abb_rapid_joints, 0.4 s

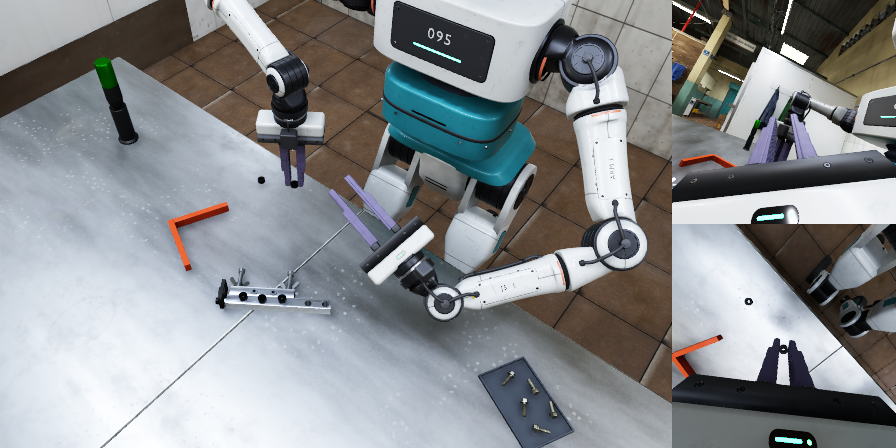R joints 109 47 -120 128 -89 70 43, 350 -188 840, 1 1 -100, -55 83 0, 15. L joints 45 38 -70 84 2 64 -87, 429 -2 992, -11 -91 41, -82 32 48, 26. Torso joints 314. Base. Camera 1000 405 1723, -52 -38 -76, -60 80 1
T_ROB_R: MoveAbsJ [109.2,47.5,-120.1,127.5,-89.3,69.6,43.2], vmax, fine, tool0;
T_ROB_R: g_MoveTo 15.5;
T_ROB_L: MoveAbsJ [45.1,38.4,-69.7,84.2,1.9,64.0,-87.2], vmax, fine, tool0;
T_ROB_L: g_MoveTo 25.6;
Set_torso [313.7];
Set_base [0.0,0.0,0.0];

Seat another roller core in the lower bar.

T_ROB_R: MoveAbsJ [110.0,37.0,-113.4,110.7,-78.5,74.5,35.4], vmax, fine, tool0;
T_ROB_R: g_MoveTo 9.7;
T_ROB_L: MoveAbsJ [45.2,38.4,-69.8,84.2,1.9,64.0,-87.2], vmax, fine, tool0;
